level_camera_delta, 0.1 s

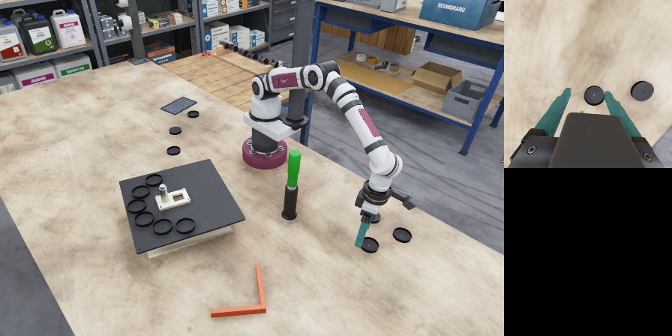R 311 752 681, -2 100 2, 49 0 87, 66. Camera 810, 0 61 79, 100 -1 0

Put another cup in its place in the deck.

R525515503499496497500
